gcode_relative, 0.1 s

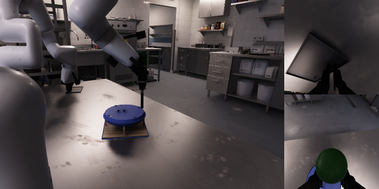R 442 -67 238, 70 -11 -70, -16 -99 0, 33. L 327 631 31, -8 26 -96, -95 -31 0, 8. Camera 101 -587 343, 54 79 -30, 83 -56 1

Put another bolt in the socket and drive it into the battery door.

T1 G91 G1 X0.0 Y0.0 Z0.0 A0.0 B0.0 C0.0 S0.0
T2 G91 G1 X-0.1 Y0.0 Z-1.0 A0.0 B0.0 C0.0 S9.7
